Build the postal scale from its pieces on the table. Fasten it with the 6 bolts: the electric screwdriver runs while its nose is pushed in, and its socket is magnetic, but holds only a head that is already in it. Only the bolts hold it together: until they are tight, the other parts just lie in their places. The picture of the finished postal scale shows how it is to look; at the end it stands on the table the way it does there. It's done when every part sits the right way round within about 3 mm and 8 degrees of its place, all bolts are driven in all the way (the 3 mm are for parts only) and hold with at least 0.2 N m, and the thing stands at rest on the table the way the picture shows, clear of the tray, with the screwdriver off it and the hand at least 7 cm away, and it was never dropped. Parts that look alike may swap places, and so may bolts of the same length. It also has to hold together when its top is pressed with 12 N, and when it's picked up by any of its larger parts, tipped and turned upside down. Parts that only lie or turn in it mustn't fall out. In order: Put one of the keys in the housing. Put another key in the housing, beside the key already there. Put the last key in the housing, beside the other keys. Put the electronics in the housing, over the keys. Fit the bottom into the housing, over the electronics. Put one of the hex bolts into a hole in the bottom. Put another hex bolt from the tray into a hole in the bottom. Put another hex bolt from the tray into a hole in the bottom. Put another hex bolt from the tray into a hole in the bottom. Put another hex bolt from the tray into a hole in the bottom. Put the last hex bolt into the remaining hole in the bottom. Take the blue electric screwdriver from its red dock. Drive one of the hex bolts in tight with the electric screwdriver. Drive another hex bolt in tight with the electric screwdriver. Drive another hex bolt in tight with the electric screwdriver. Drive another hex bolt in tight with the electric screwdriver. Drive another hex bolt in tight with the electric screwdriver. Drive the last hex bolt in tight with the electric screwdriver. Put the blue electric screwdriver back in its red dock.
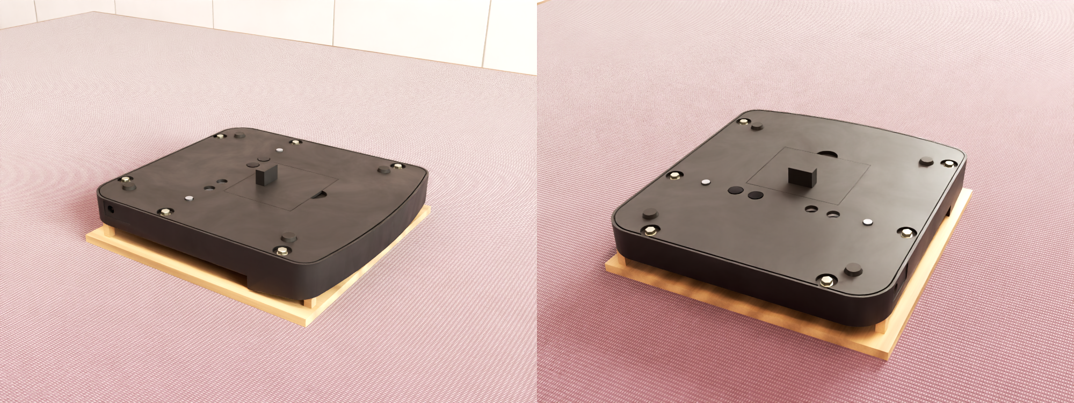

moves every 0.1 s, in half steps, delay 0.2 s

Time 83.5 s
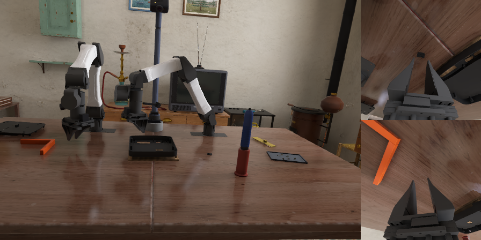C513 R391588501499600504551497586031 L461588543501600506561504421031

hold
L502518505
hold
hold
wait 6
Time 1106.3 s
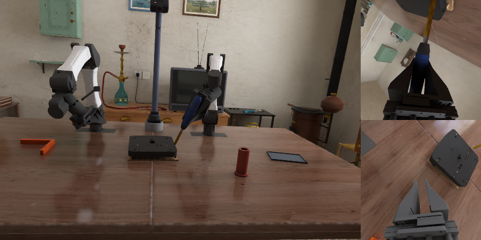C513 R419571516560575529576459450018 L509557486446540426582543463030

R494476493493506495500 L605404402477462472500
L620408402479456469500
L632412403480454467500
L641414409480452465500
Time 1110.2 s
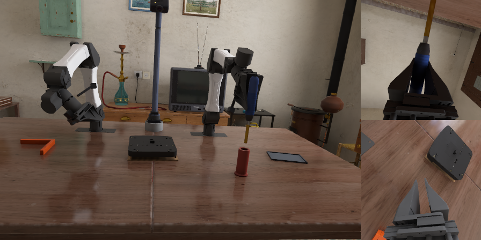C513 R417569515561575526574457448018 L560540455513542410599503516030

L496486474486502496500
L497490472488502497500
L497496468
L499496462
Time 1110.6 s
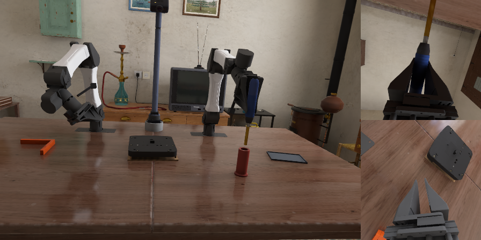C513 R417569515561575526574457448018 L560541455513544411599503516030

L499492458480502496500
L498480460474502495500
L497460468466502494500
L495452476461502494500
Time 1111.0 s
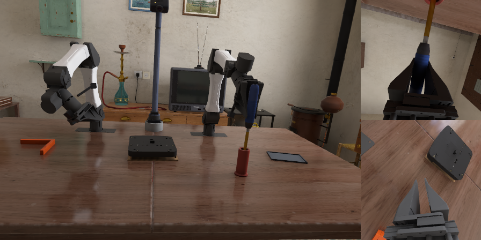C513 R417569515561575526574457448018 L560547453513546412599503516030

L494458480459502493500
L494460484
L494460489
L495454491463502495500
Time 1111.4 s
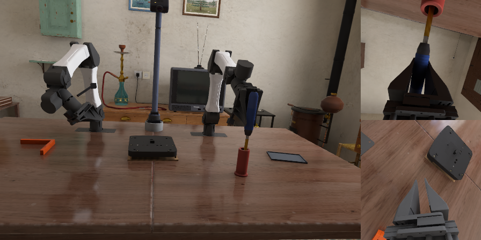C513 R417569515561575526574457448018 L560554453513544411599503516030

L496446489466502494500
L496434485
hold
hold
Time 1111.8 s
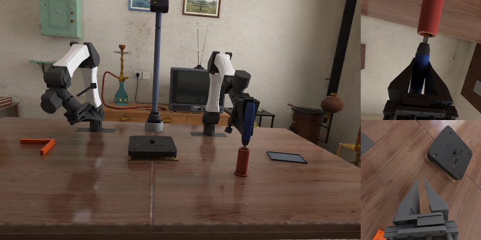C513 R417569515561575526574457448018 L559562456513544411599503515030

hold
hold
hold
hold
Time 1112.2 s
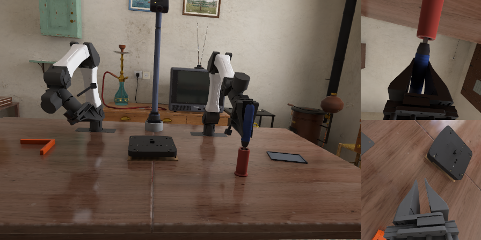C513 R417569515561575526574457448018 L560562456513542410599503515030

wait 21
L497426481472500494500
L502444477475498493500
L503464473477498492500
L497476472478498495500
L494486473479500497500
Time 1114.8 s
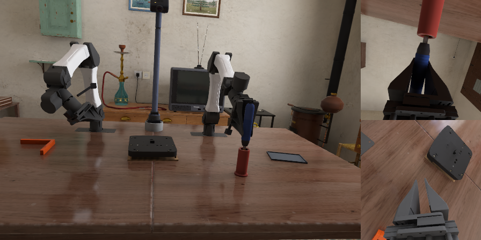C513 R417569515562575526574457448018 L559562455513542410599503516030

L500490476
L509490480482500501500
L512482479
L512472477479498502500
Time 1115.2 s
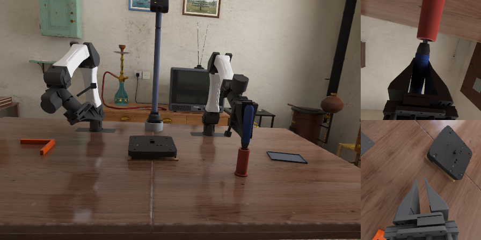C513 R417569515562575526574457448018 L559565455514542410599502516030

L508470477479500502500
L508470477
L508470477
L508470477
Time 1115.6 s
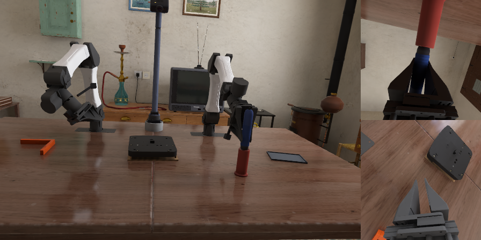C513 R417569515562575526574457448018 L560567456514542410599503516030

hold
hold
hold
hold
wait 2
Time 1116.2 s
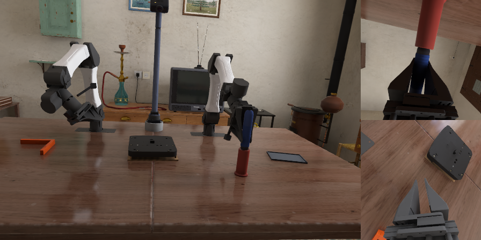C513 R417569515562575525574457448018 L560568456513542410599503516030

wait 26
L505476485487500499500
L502488495496500500528
L501492498498500499500
hold
hold
hold
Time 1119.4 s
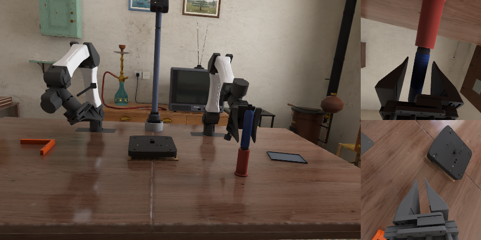C513 R417569515562575525574457448018 L560567456513541410599503516058

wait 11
L500496504
L500498515502500501500
L498498530504500500500
L494494548506500501500
L492488562
L494480572
L495476575
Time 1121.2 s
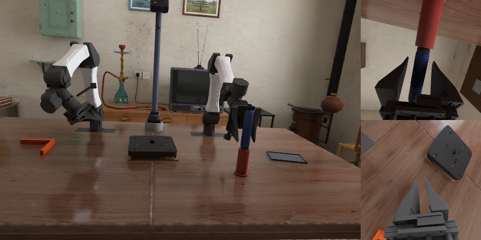C513 R417569515562575525574457448018 L560567458513542410599503516058

L496478573503500499500
L498484565
L499492552
L500500539504500500500
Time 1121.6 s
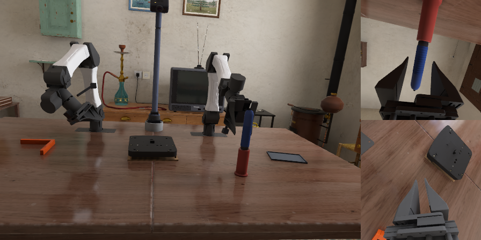C513 R417569515562575525574457448018 L559562467513541410599503516058

hold
hold
hold
hold
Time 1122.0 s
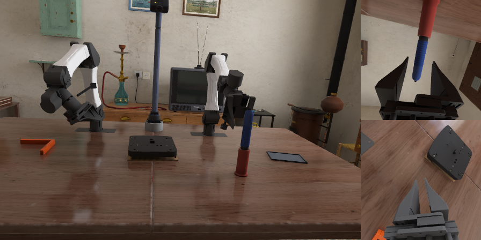C513 R417569515562575525574457448018 L558560471513541410599503516058

hold
hold
hold
hold
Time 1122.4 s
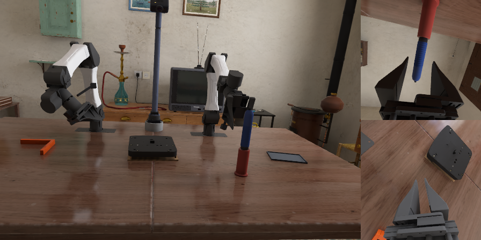C513 R417569515562575525574457448018 L558560471513541410599503516058

hold
hold
hold
hold
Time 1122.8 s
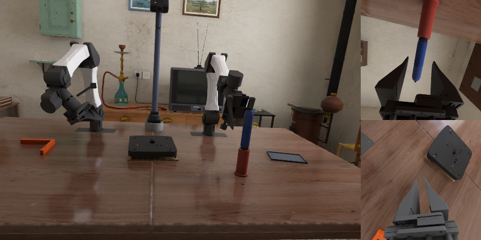C513 R417569515562575525574457448018 L558560471513541410599503516058

done
